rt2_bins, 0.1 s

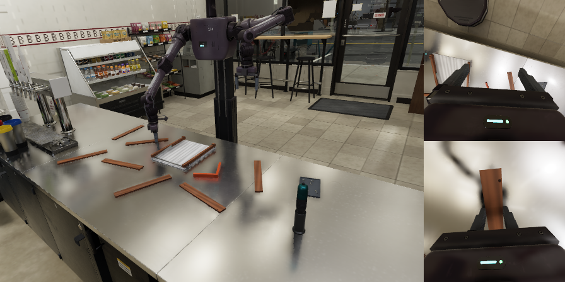R 525 -239 16, -1 0 -100, 81 59 0, 37. L 352 363 370, 0 0 -100, 0 100 0, 110. Base. Camera 1826 913 751, -80 -44 -42, -46 89 -6

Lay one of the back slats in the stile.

0 128 128 133 128 128 128 192 128 128 128 128 128 128 0 128 128 128
